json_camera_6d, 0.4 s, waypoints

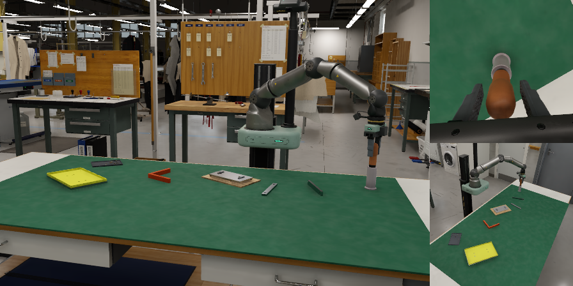R 660 40 1763, -1 98 19, 69 -13 71, 52. Base. Camera 532, 1 -98 -20
{"arm": {"position": [0.660, 0.040, 1.763], "rotation": [-0.722, -0.135, 0.679, 0.692, -0.129, 0.710], "gripper": 0.052}, "base": [0.000, 0.000, 0.000]}

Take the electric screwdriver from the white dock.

{"arm": {"position": [0.660, 0.040, 1.763], "rotation": [-0.719, -0.131, 0.683, 0.695, -0.133, 0.707], "gripper": 0.012}, "base": [0.000, 0.001, 0.000]}
